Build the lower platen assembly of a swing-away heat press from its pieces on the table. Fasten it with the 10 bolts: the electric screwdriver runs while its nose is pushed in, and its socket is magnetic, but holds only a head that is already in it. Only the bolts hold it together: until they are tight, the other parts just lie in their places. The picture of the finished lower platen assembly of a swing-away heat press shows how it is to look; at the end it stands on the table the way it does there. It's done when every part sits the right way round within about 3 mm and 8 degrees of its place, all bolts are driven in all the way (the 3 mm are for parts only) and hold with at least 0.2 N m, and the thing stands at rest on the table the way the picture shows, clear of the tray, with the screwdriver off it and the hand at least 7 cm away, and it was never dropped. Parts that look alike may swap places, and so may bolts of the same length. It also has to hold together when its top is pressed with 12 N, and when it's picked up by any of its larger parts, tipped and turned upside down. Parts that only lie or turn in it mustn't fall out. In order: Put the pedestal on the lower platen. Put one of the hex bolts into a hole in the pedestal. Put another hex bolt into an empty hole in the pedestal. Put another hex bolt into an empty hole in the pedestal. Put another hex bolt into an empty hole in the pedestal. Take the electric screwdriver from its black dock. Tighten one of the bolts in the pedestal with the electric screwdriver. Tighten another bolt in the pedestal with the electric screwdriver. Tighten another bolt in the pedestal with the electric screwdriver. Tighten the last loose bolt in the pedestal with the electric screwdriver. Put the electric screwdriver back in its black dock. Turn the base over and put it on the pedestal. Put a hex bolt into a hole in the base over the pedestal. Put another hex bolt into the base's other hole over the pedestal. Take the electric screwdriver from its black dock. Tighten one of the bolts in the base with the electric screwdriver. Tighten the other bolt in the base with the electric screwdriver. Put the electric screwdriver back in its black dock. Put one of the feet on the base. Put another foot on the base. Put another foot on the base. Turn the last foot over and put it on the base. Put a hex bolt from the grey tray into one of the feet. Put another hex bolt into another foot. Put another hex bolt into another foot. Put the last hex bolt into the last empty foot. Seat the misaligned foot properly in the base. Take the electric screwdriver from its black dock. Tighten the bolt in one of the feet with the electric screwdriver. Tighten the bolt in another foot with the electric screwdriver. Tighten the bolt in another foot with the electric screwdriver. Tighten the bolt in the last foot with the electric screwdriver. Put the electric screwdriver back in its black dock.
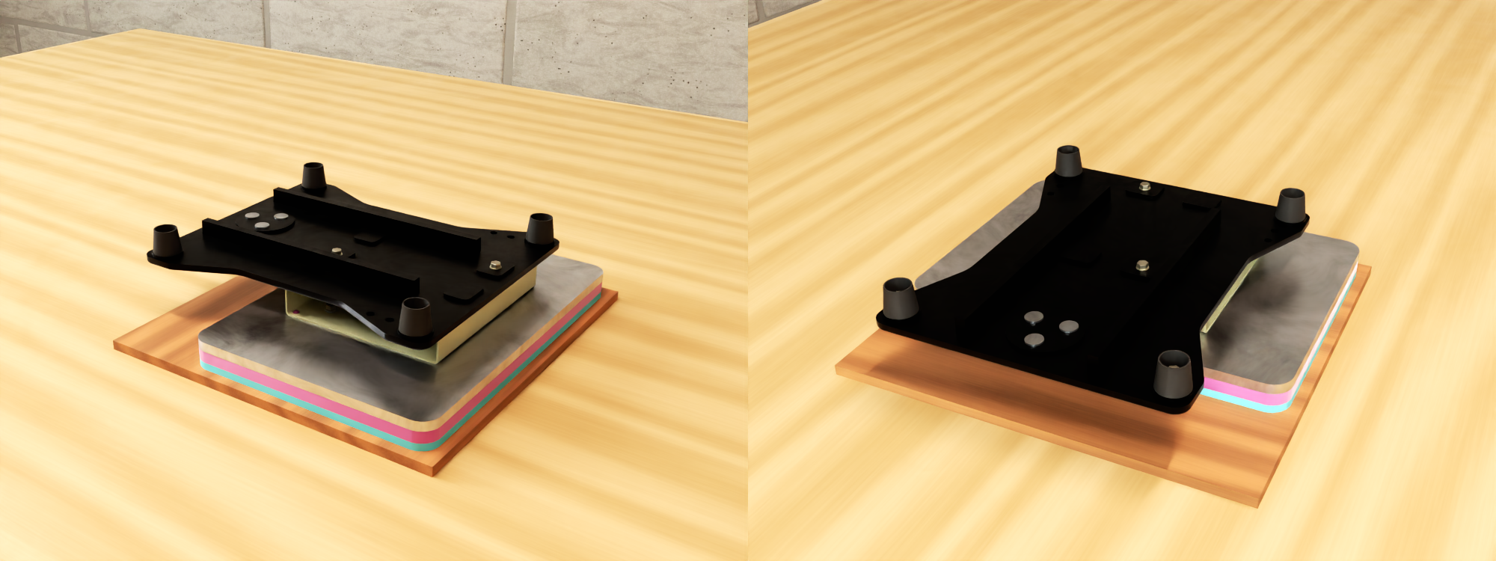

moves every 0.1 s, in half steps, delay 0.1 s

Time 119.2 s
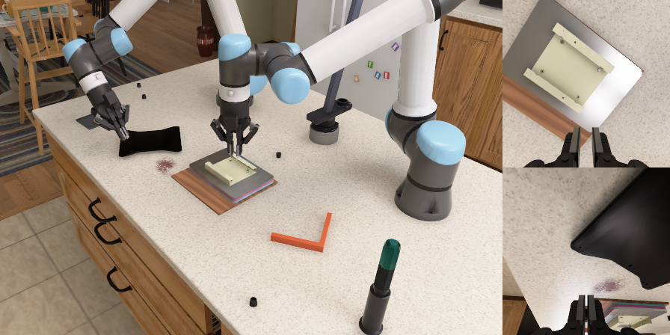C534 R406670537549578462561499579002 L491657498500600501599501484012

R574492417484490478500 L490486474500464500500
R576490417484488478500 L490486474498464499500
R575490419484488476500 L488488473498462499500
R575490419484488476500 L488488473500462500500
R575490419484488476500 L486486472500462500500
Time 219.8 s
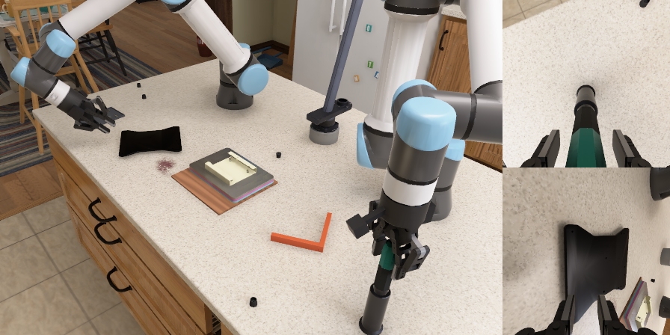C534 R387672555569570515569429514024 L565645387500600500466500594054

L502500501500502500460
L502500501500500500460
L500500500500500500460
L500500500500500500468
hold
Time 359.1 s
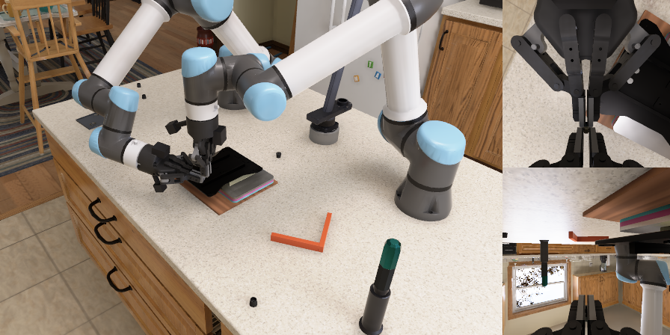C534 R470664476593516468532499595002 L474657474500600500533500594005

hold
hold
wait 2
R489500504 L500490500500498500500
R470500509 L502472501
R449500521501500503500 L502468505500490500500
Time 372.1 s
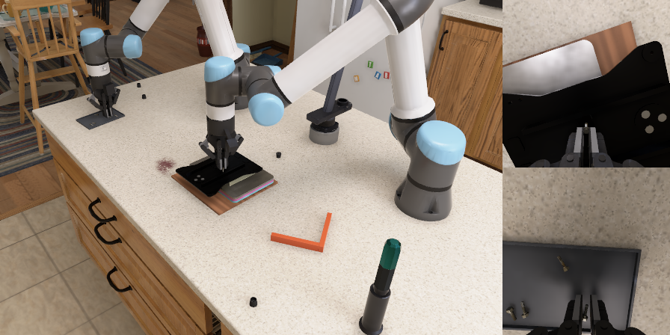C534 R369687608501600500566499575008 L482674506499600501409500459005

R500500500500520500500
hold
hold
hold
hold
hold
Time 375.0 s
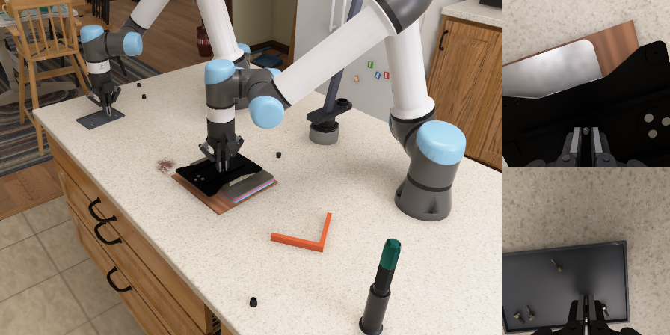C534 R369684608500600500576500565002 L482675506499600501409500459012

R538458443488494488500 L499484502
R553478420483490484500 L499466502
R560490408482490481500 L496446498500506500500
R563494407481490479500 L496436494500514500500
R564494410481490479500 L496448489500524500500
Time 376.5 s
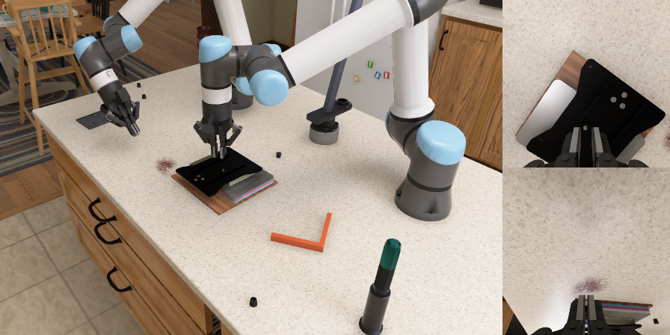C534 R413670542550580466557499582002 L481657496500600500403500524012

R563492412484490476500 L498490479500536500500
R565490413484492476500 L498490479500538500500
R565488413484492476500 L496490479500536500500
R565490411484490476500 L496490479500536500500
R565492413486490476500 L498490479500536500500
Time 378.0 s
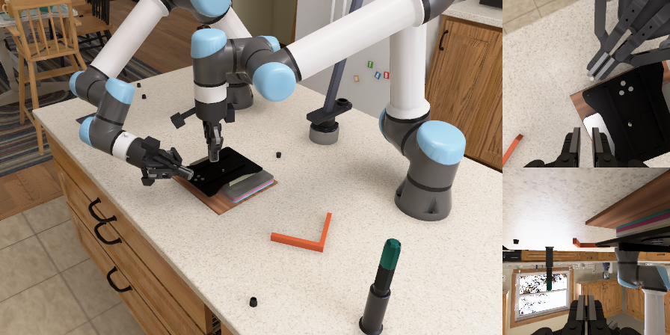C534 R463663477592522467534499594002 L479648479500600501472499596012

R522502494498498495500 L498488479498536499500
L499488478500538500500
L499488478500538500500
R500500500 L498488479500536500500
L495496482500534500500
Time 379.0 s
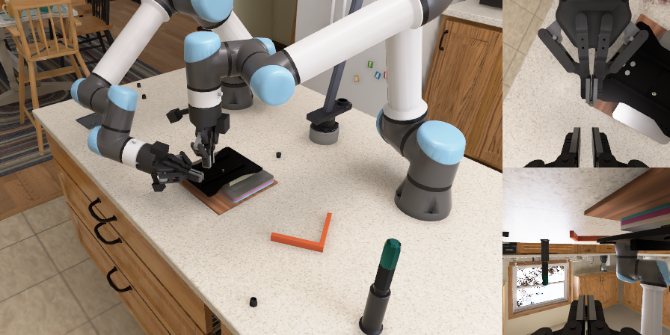C534 R469663476593517468532500595002 L476649472500600501532499595012

L493522510
hold
hold
hold
hold
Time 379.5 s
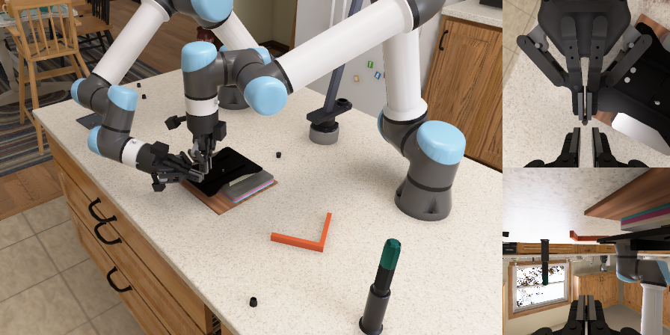C534 R469663476593517468532500595002 L474654474500600501533499595012

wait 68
L498502499
L496508498
L494512499
L496510500
L498506499
L500506500
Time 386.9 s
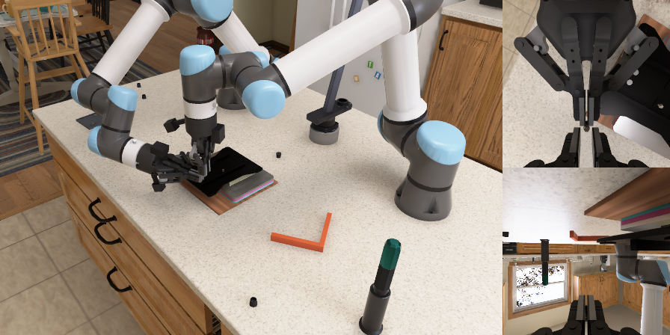C534 R469663476593517468532500595002 L473656474500600501533499595012

hold
hold
L500500500
hold
L500500500500500500488
hold
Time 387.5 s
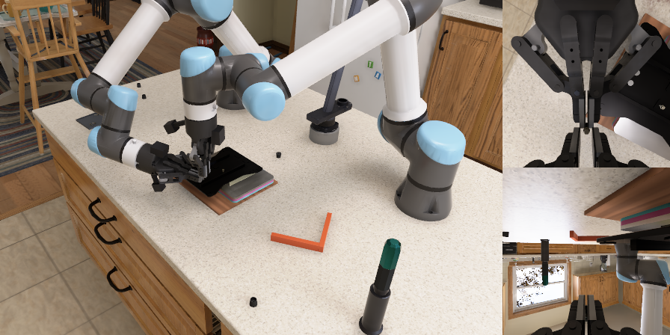C534 R469663476593517468532500595002 L473657474500600501533499595012

hold
hold
hold
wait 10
R500500500500500500514
R500500500500500500504
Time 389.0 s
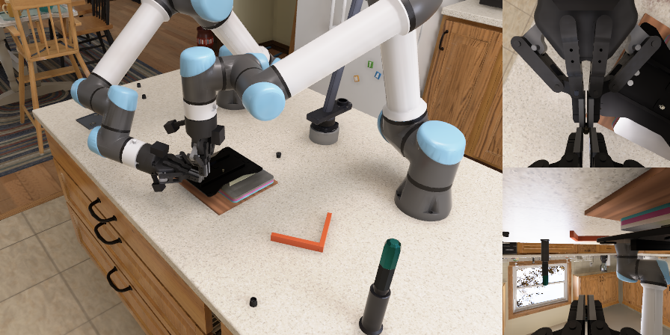C534 R469663476593517468532500595005 L473657474500600501533499595006

hold
hold
R500502500
R488500503 L503488503
R467500510 L505470509
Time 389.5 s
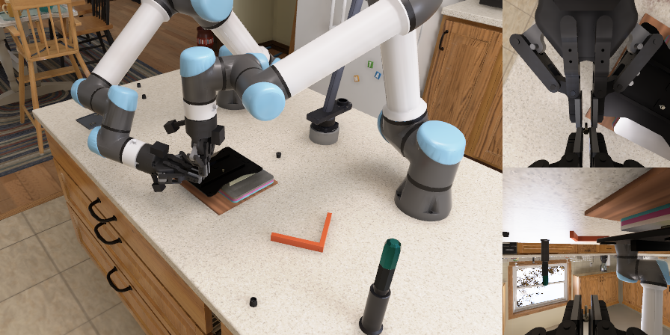C534 R469663476593517468532500595010 L473657474500600501533499595006

R449500528501500503500 L513474534500504500500
R438502547502500505505 L525496563500508500500
R442500568503500512500 L534512587498508499500
R451502586506498520497 L538514598500510500500
R460502596507498523500 L541518601500510500500
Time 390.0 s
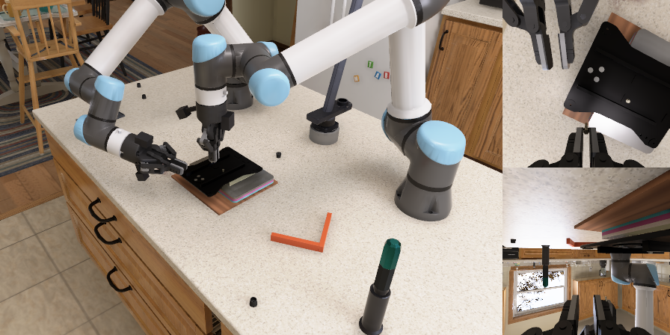C534 R455663488592523468533500595015 L480654489500600500537500593006

R462502597507500523500 L542520599500510500500
R463502595509500524500 L541522597501510498500
R463504595508498526503 L541522595503510499500
R462504597508498526500 L538524587502510501500
R460502600509500524500 L533526578502508501500
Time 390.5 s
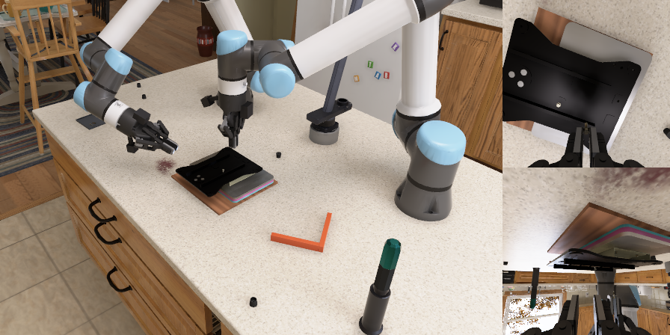C534 R445664514585544471533500595016 L491660515500600500546500589006

R462502601509498524500 L520534555502506501500
R461502603508498526503 L506544527
R459502602508498526500 L497542507
R457502603509498524500 L495532502
R458502601509498524500 L497518501
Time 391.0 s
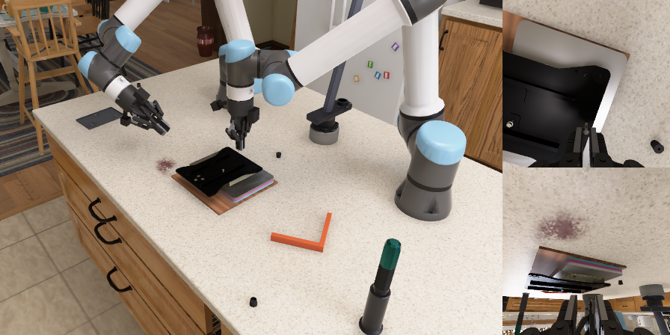C534 R434665542574563474533500594019 L495670525500600501549499587006

R459502602509498524503
R458502601509498524500
R456500601509498524500
R457500599511498525500
R459502598511498525500
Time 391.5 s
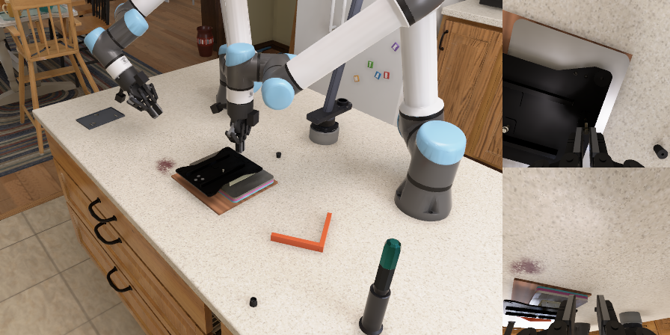C534 R423665570559578479533500594022 L495671525500600501549500587006

R461502599509498524500
R462500597509500524504
R460500596509500524500
R457500599509498524500
R458502600509498524500
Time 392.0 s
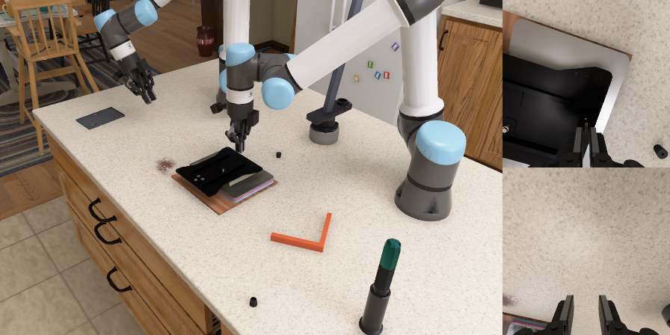C534 R413665597541590485533500594026 L495671525500600501549500587006

R460502600511500525503
R460502600511500525500
R460502600511498525500
R458502600509498524500
R458504600509500524500
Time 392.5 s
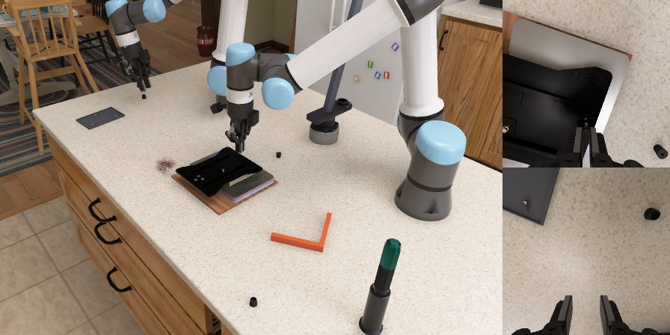C534 R402666624521597492533500594029 L494671525500600501549500587006

R462504597509500524500
R463504593510498522503
R469514576509498519500
R478528556507500514500
R486534531
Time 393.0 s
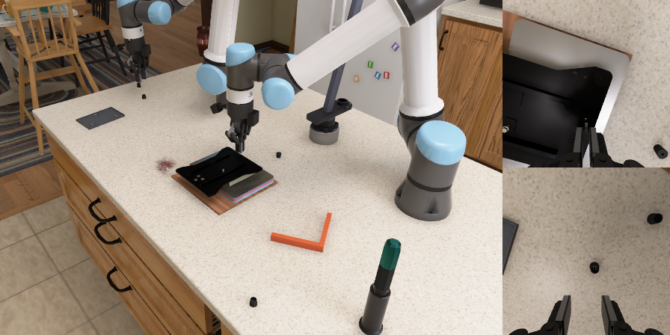C534 R394668648503600499532500595032 L495671525500600501549500587006

R493534510503500503500
R497524501
hold
hold
R500500500
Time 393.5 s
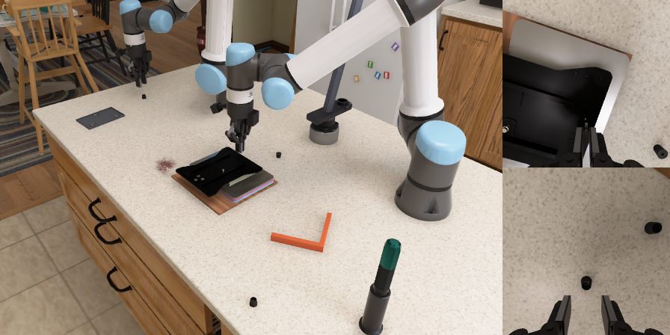C534 R392674650501600500533500595032 L494671525500600501549500587006

hold
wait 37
L497502501
L497506501
L498508499
L501510498
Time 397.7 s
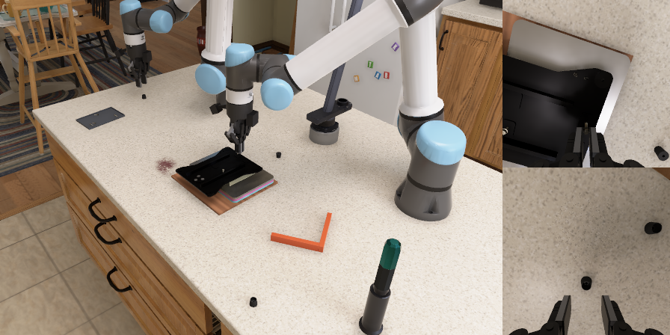C534 R392674650501600500533500595032 L494672525500600501549500587006

L500510500
L500506500
L500504500
hold
hold
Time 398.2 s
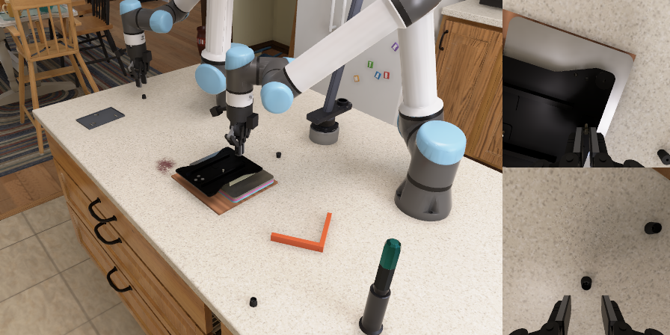C534 R392674650501600500533500595032 L494674525500600501549500587006

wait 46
L500502500
L500506500
L500508500
L500506500
L500504500
hold
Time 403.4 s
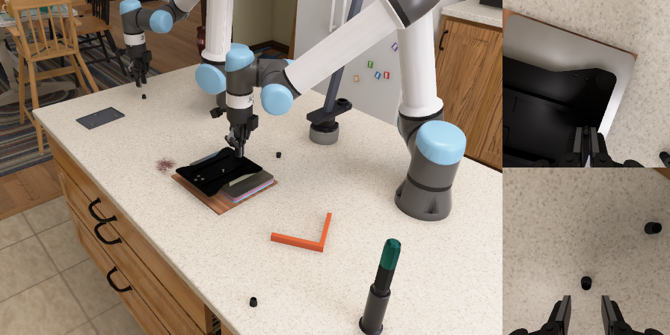C534 R392674650501600500533500595032 L494675525500600500549500587006

L498502499500500500514
L498502499500500500506
L500502500
hold
hold
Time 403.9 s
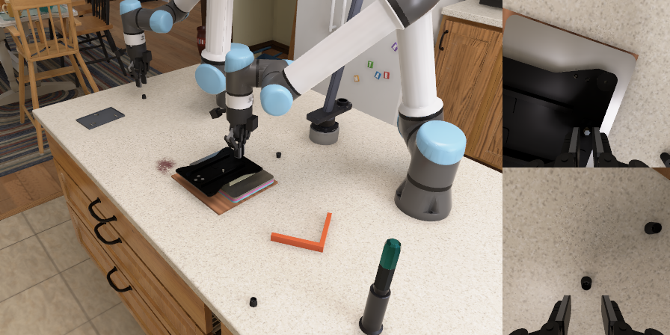C534 R392674650501600500533500595032 L494676525500600501549500587012

hold
hold
hold
L502490501
L503470499
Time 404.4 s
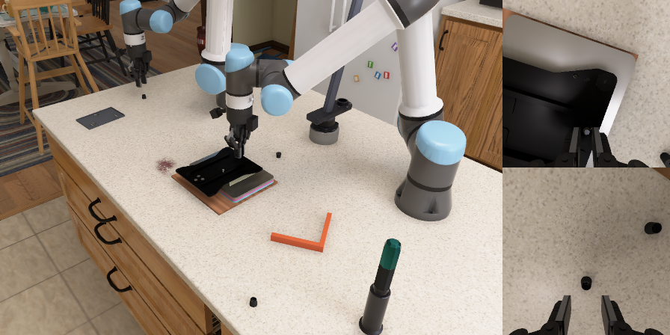C534 R392674650501600500533500595032 L494675525500600501549500587012

L507452488500500500504
L515440472
L526442450
L537454427500498500500
L544466415499498497507
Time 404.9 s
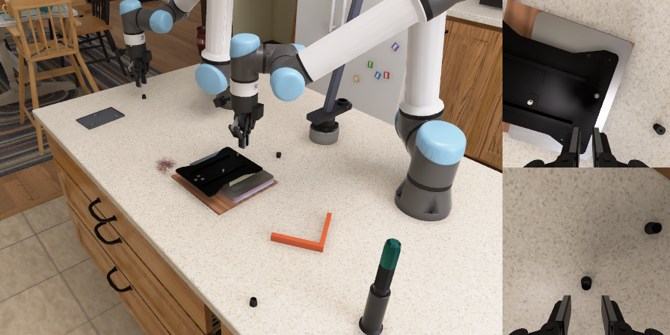C534 R392674650501600500533500595032 L498662517499600501549500587012

L547472414499498497500
L548472412
L548472410498498499503
L548472410498498499506
L548474412
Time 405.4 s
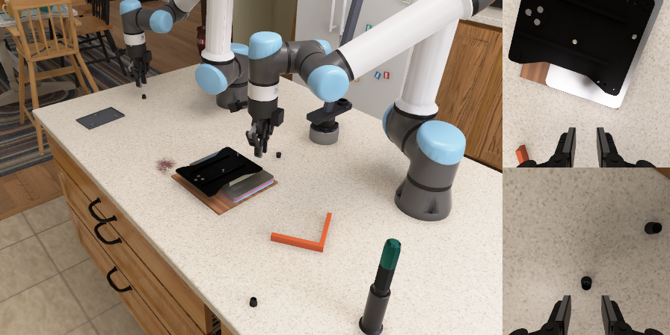C534 R392674650501600500533500595032 L511654493499600501548500588026

L548474412499500497504
L548474412
L548474412499498497503
L549474412
L548472412498498499504
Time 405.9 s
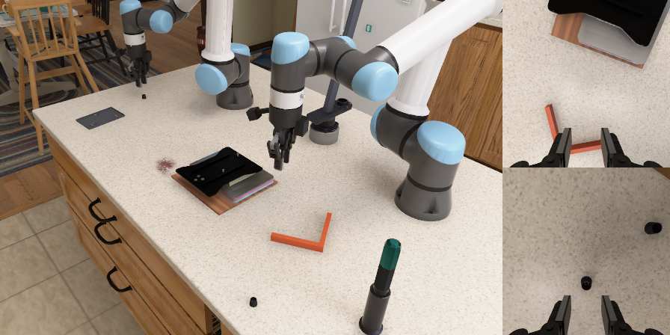C534 R392674650501600500533500595032 L525646466499600501547499588031

L545472413
L546472411499498497503
L548472412
L548472412499500497504
L548474410
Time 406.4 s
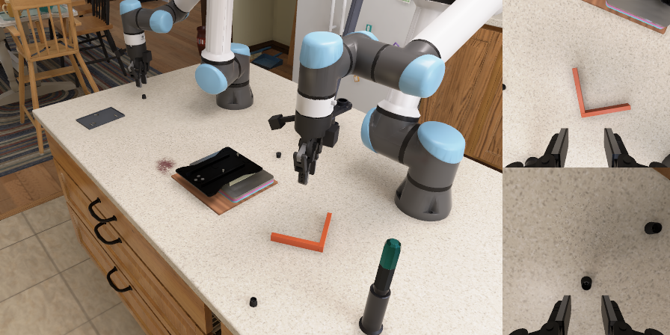C534 R392674650501600500533500595032 L536639445499600501546499589042

L548474412498498499503
L548474412
L546472411498498499503
L546472411499498497500
L549472408499498497504
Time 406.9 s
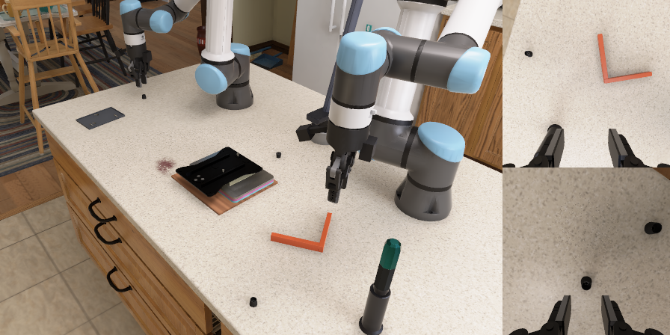C534 R392674650501600500533500595032 L548632420499600501544500590046

L548474412
L544474415498500499503
L542476420
L539476426499498497500
L534480437
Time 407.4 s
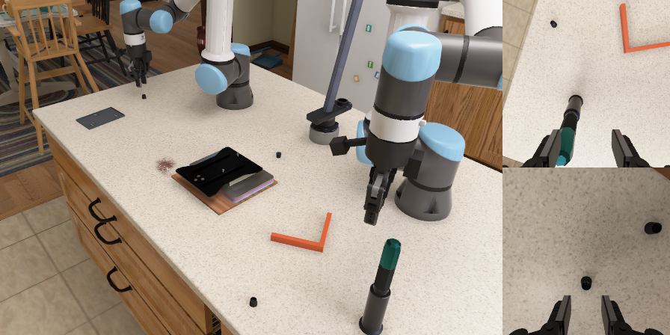C534 R392674650501600500533500595032 L560625397499600500544500590052

L526484450500498500503
L520490465
L511494479498500499500
hold
L501500498
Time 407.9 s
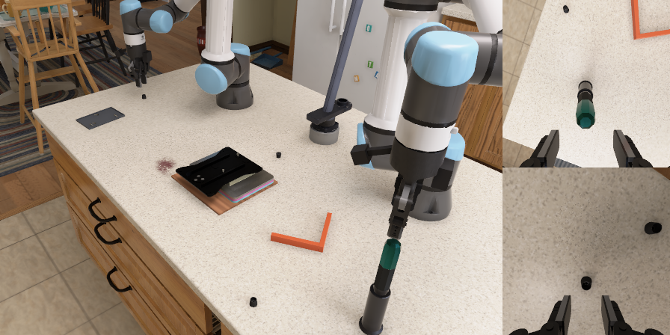C534 R392674650501600500533500595032 L565621387500600500543500590055

hold
hold
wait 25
L501510498500498500500
L501526498
L500544500500496500500
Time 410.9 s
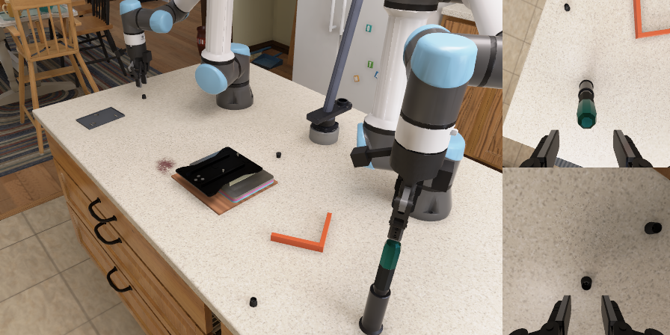C534 R392674650501600500533500595032 L566623387500600500542500591055

L500554500500496500500
L499558502
L499552502500498500500
L499546502
L500544500
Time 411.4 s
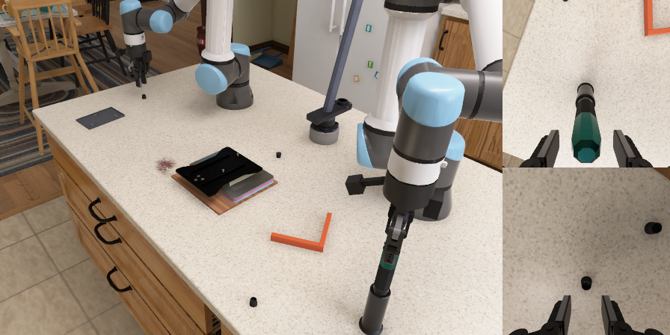C534 R392674650501600500533500595032 L565637387500600501540499592055

L501540498
L503532499
L502518501
L500506500
hold
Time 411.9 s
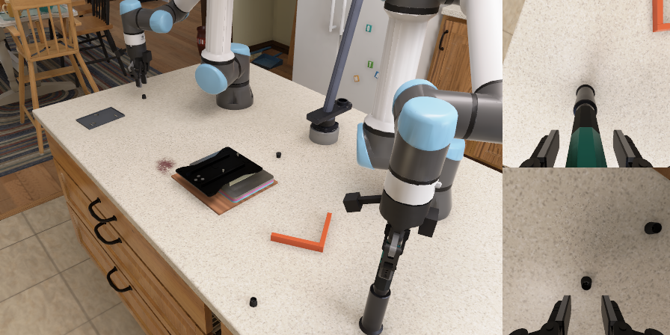C534 R392674650501600500533500595032 L566645387500600500540500592055

hold
L500500500500500500460
L500500500500500500460
L500500500500500500460
L500500500500500500472
hold
